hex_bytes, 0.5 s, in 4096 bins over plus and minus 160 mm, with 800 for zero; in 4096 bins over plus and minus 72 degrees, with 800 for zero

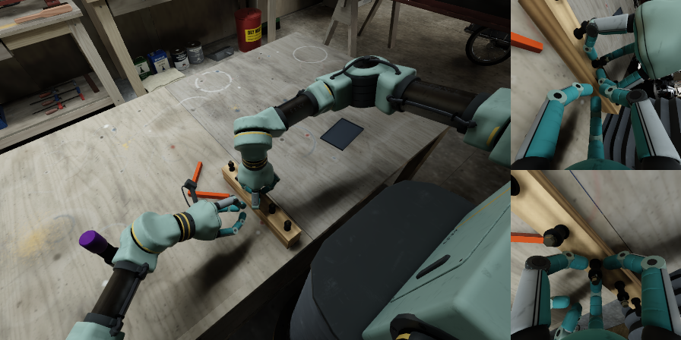R -22 598 380, 0 100 0, 83 0 -55, 25, tips 0 -21 132, 18 10 133, -17 10 132. L -68 568 316, 67 53 52, 41 -85 33, 12, tips 0 14 146, 12 -7 146, -12 -7 146. Base. Camera 661, -4 78 62, 100 5 0

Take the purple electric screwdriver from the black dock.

808800701800800800D1A80080080080080080080080080085581A66E8EB80978394B80093D80191C7637FC6E57667FB800800800
